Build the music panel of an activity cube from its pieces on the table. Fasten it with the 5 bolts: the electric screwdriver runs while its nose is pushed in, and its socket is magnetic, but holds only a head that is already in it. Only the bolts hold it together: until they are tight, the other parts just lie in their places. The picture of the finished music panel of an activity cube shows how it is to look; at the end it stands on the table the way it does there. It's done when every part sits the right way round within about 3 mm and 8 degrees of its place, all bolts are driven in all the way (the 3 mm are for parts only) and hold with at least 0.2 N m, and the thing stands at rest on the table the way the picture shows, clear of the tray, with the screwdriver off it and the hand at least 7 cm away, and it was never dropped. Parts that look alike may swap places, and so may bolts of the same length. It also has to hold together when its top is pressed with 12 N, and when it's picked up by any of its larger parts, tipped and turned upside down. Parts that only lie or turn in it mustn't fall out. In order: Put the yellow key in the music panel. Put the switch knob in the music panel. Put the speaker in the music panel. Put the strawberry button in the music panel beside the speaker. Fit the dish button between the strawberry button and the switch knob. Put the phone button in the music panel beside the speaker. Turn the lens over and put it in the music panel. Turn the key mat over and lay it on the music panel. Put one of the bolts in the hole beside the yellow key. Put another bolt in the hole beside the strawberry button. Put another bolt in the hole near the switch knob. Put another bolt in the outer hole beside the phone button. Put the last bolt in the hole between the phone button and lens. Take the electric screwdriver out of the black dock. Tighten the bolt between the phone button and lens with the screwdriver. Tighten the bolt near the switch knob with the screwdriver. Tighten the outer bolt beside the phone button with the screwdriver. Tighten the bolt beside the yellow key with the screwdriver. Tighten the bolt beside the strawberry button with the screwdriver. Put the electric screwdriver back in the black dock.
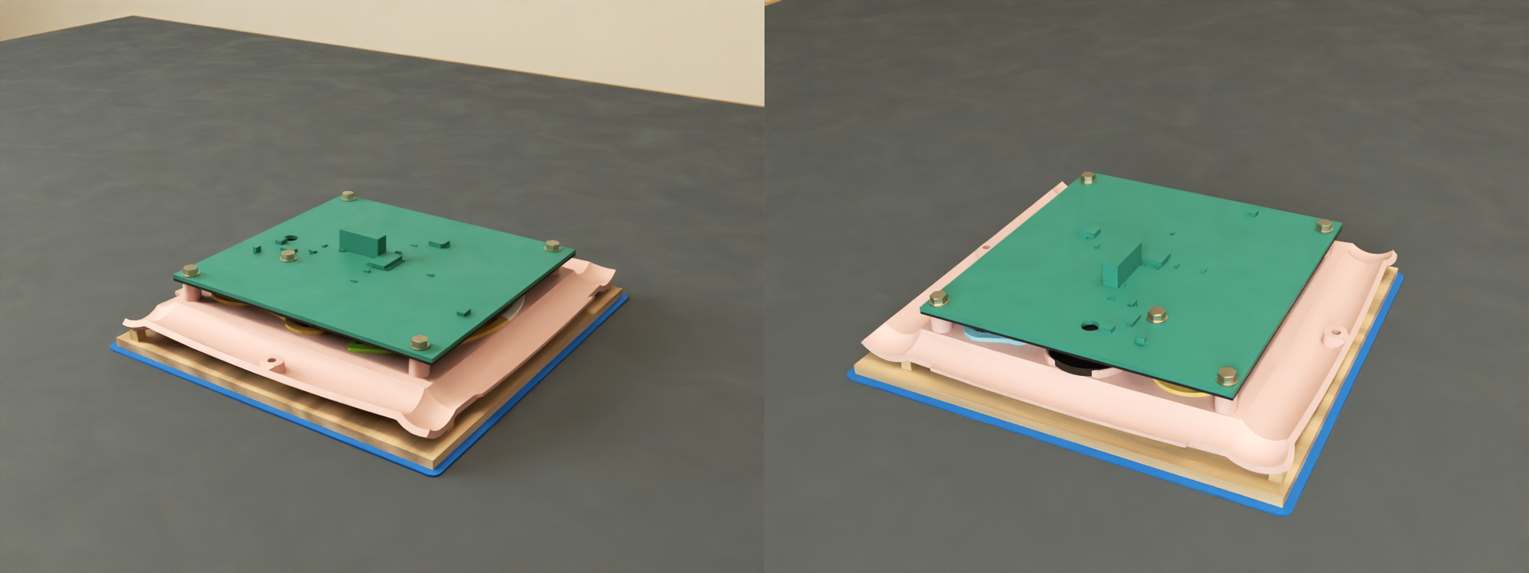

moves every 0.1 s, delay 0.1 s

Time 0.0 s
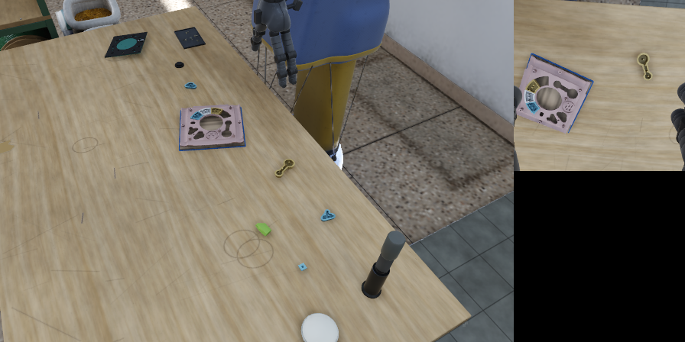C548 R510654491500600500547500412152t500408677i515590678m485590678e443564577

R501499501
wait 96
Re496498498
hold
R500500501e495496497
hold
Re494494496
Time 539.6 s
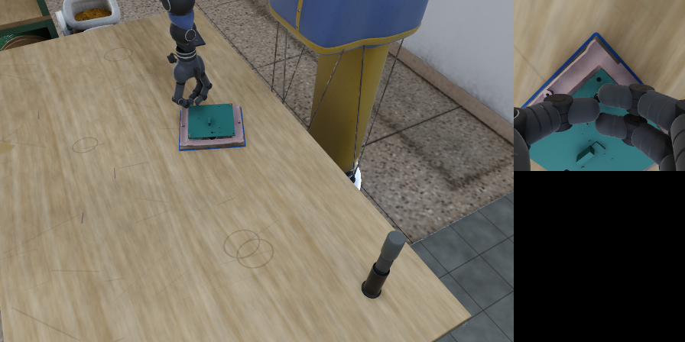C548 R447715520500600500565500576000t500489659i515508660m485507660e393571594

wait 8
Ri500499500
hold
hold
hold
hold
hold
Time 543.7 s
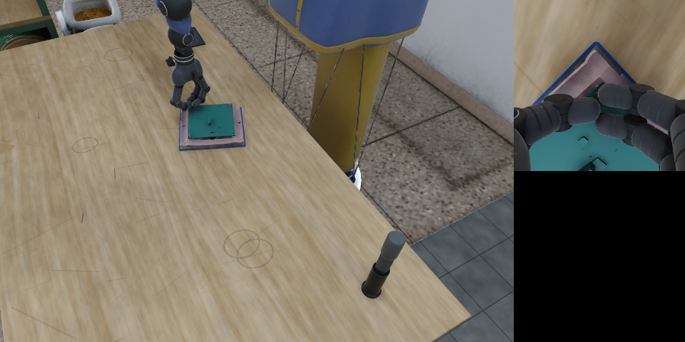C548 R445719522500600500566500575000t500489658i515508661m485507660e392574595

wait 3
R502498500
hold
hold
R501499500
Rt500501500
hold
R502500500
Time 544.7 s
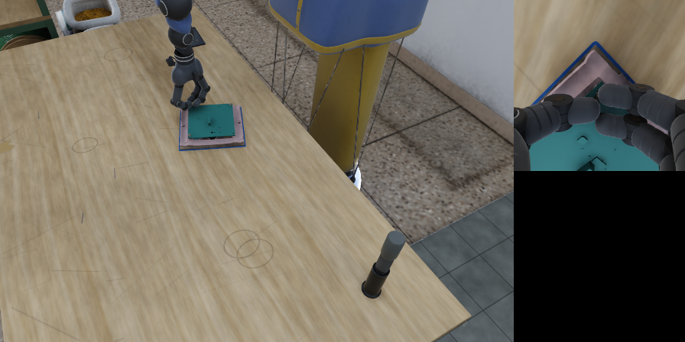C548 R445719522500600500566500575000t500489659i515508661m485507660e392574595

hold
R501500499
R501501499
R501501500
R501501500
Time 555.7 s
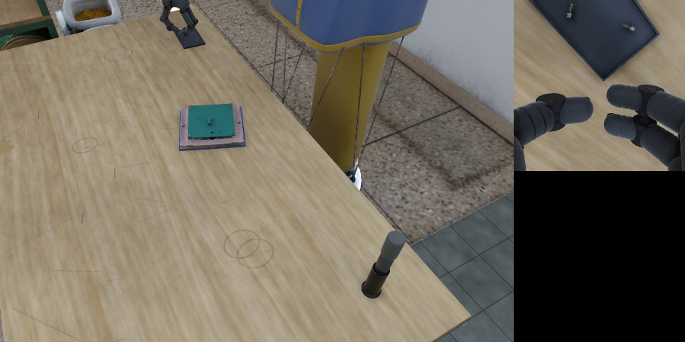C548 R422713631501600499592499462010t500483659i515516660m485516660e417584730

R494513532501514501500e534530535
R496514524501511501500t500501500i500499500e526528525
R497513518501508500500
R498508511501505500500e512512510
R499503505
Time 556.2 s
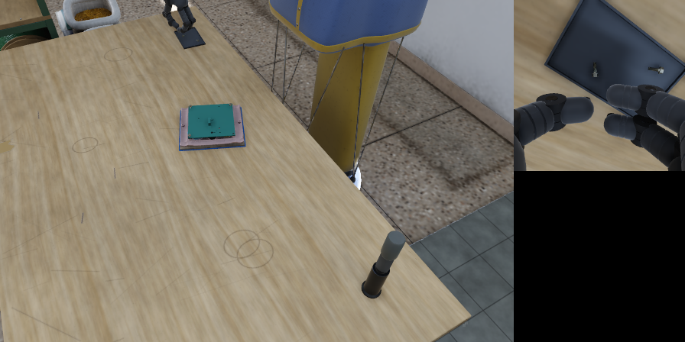C548 R418720648501600499581499441009t500483659i515515660m485516660e434598748

hold
R501497499
hold
hold
hold
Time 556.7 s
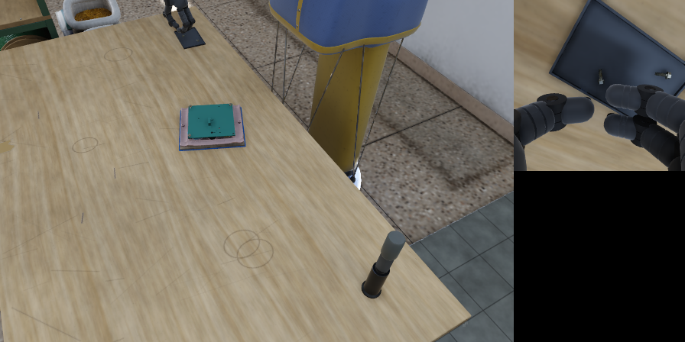C548 R418721649501600500580499440009t500484659i515515660m485516660e435599749

hold
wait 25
R502500500501499501500
R503502500501497502500t500499500i500501500
R503504500502494503500e500505500
R504507502503491504500
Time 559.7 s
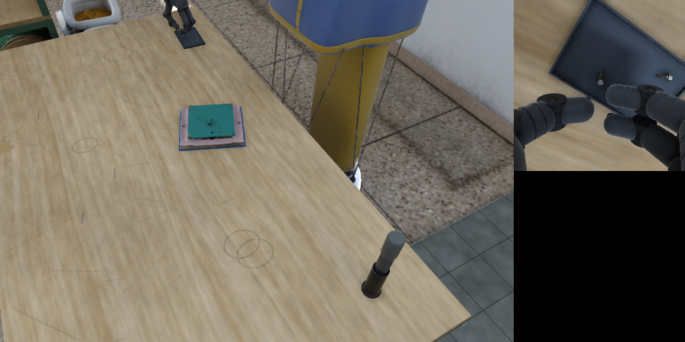C548 R418721649500600501581501442009t500483659i515515660m485516660e435599748

R505509502503491505500e500510500
R505508502502491505500
R504507502502492504500
R503505501502494503500e500505501
R503506500501497502500
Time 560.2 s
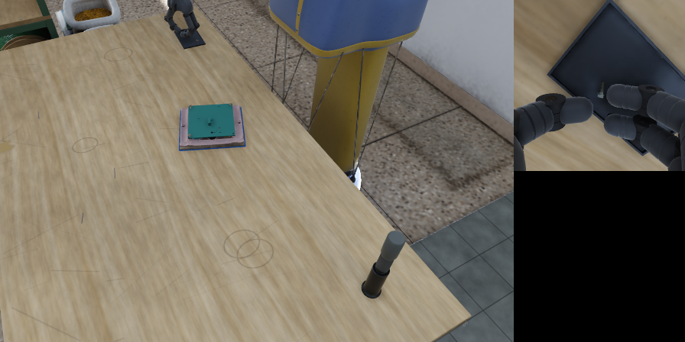C548 R419726651491600505589510456010t500483659i515516660m485516660e433602746

R502506500
R501504500500500501500
hold
hold
R502498499
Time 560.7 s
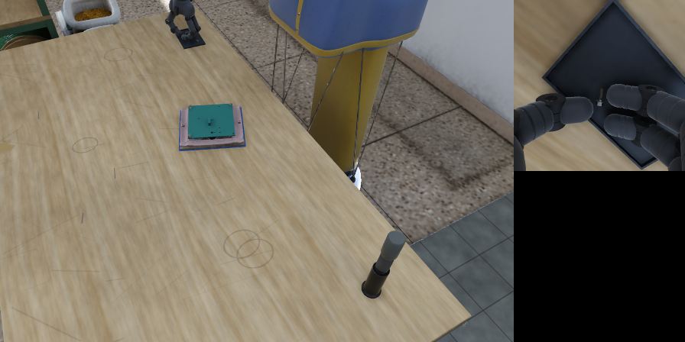C548 R420730651489599505590512459010t500483659i515516660m485516660e432603746

hold
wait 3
R501500499
hold
R501501499e505506504
R502501500
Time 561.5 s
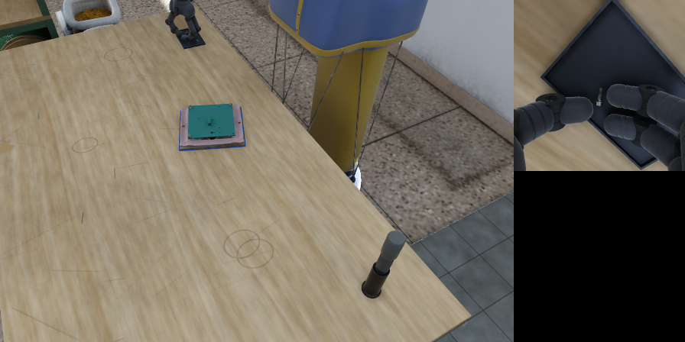C548 R420730651489599505590512459010t500483659i515516660m485516660e431603745

R501498500
Rm500501501
hold
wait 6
R502499500t500505500i500496500m500495500
hold
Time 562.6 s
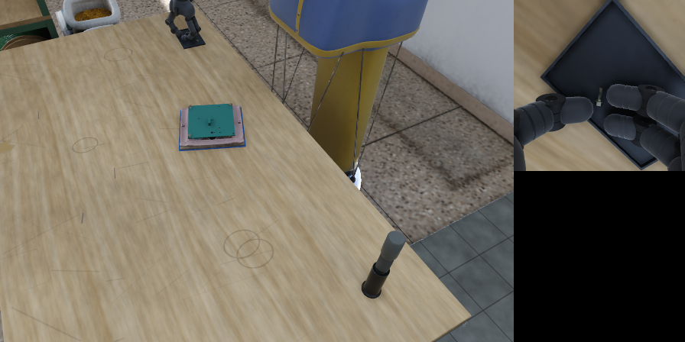C548 R420730651489599505590512459010t500483659i515516660m485515660e432605746

Rt500505500i500495500m500495500
Rt500504500i500495500m500495500
Rt500504500i500495500m500496500
R501499499t500499500i500500501m500499500
Rt500501498i500499499m500499499
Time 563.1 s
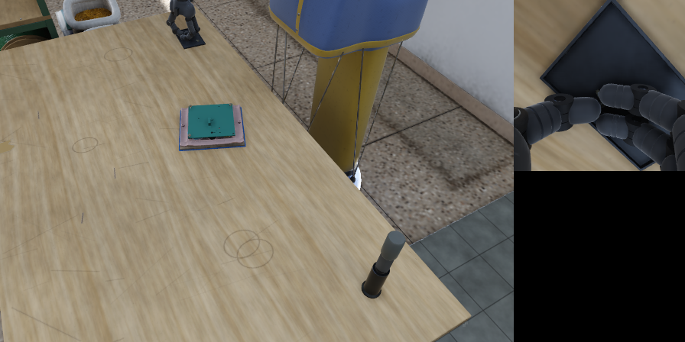C548 R420730651489599505590512459000t500490659i515509660m485508660e432605746

R501500500t500501498i500499499m500499499
Rt500504499i500497499m500497499
Rt500503499
R501499499
hold
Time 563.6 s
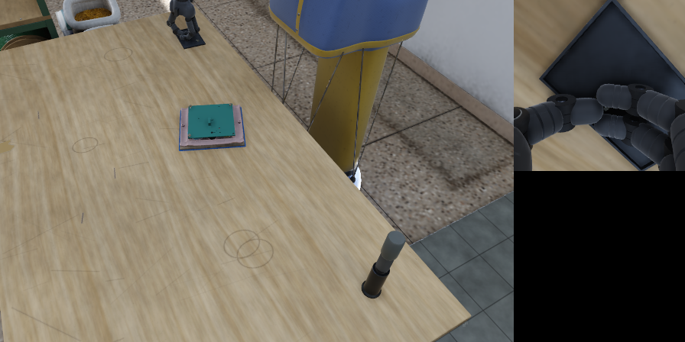C548 R420731651489599505590512459000t500492657i515507659m485506659e432605746

R501500499
hold
Rt500501500
R501499500
hold
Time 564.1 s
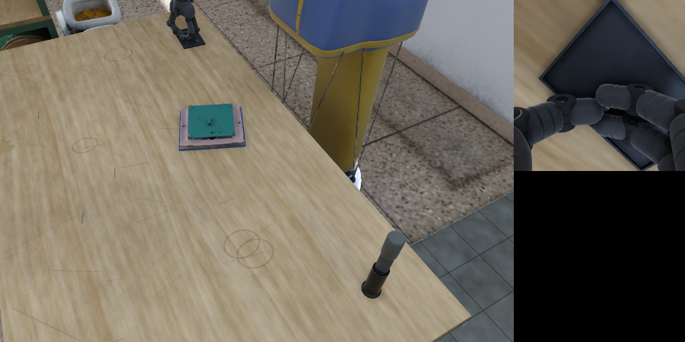C548 R420731651489599505590512459000t500492657i515506659m485506659e432605746

hold
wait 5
Re514530511
hold
hold
hold
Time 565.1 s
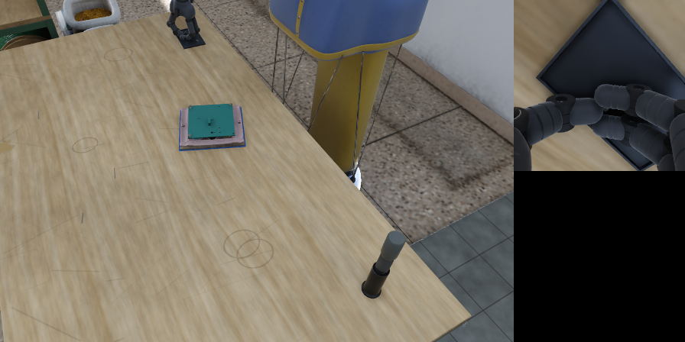C548 R420731651489599505590512459000t500491657i515505657m485504657e434610747

Rm500499500
Rm500499500
hold
Ri500499500
hold
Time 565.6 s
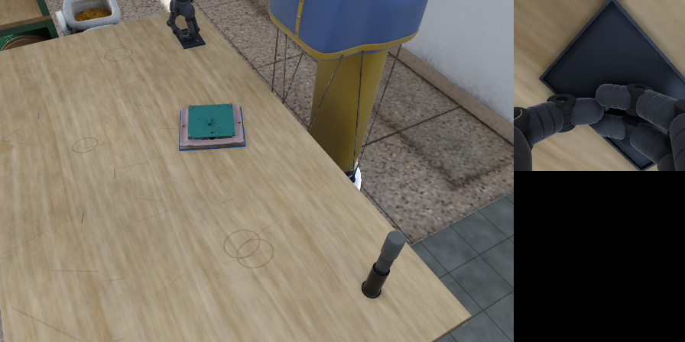C548 R420731651489599505590512459000t500492657i515506659m485505659e434612748

hold
hold
hold
R501494499499500497500
R500486499496500492500
R502477493496495491500
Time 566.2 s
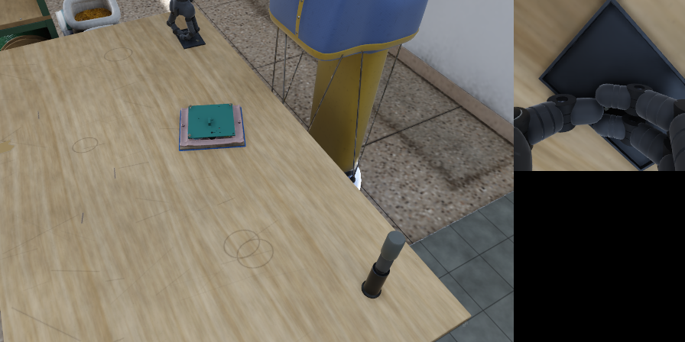C548 R420730651491599505590510459000t500492657i515506659m485505659e435612749

R507471483498488494500
R509472473499481497500
R509476466500474499500
R510482461501472500500
R513486456500474500500e459492460
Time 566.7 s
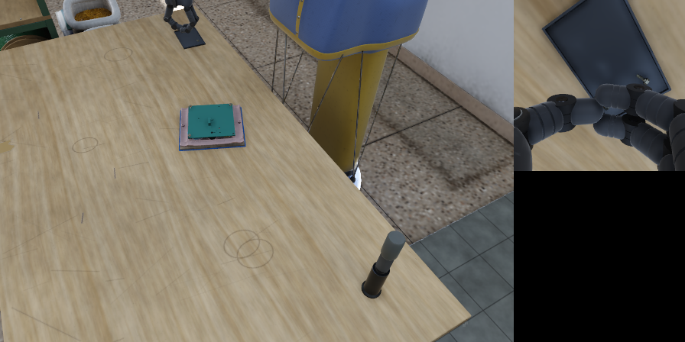C548 R422718642500600500598500480000t500492657i515506659m485505659e430609744

R515490454500477499500e459485455
R516496455500479499500e460477450
R515499456500480500500e463477447
R514499455500479500500e467485446
R514499454499477500500e471492445
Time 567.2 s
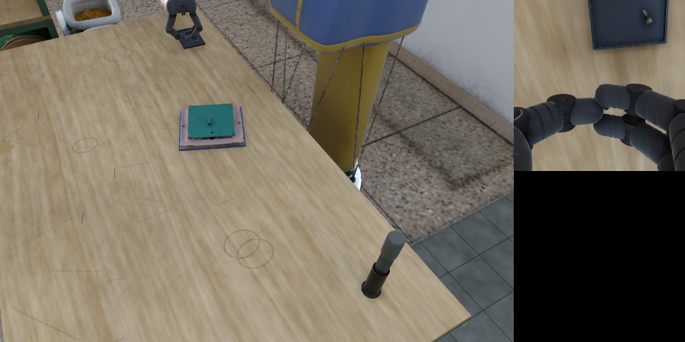C548 R430713616500600501595500530000t500492657i515506659m485505659e404600714

R515499454499476500500e475495444
R515498453499477500500e478496443
R515498451499476500500e481497441
R516499452499476500500e485498441
R516498452499476500500e488498441
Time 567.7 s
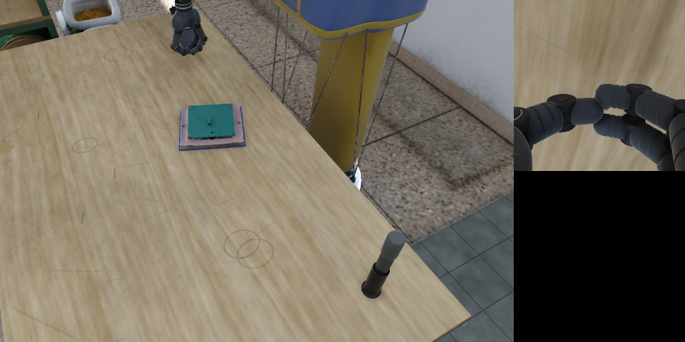C548 R436713592500600501576499566000t500492657i515506659m485505659e388596678

R515499452499476500500e492486439
R513500452499476500500e496479439
R513499454499477500500e500487445
R516500455499476500500
R517499455499476500500e505499451
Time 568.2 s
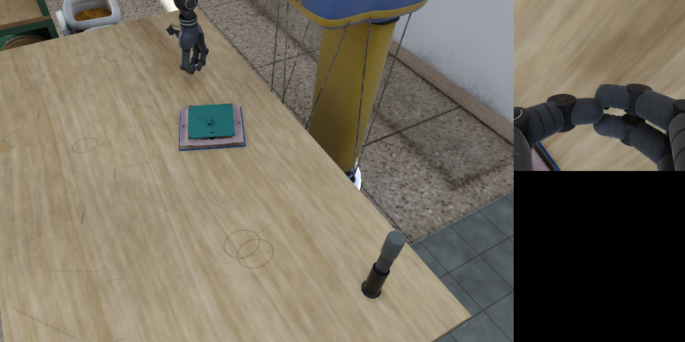C548 R444713563500600501533499594000t500492657i515506659m485505659e383589641

R515498456499477501500
R515498455499476501500
R517501456500476500500e510501455
R517498454499476500500
R516497453499476500500
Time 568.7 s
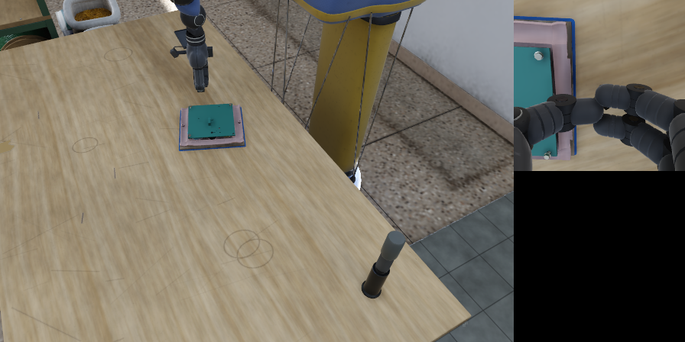C548 R453714538500600501487499599000t500492657i515506659m485505659e386589611

R515498454500478500500e514497459
R512496453499480500500
R513496454499479500500
R513495459499477500500
R510495467503480500500e521485465
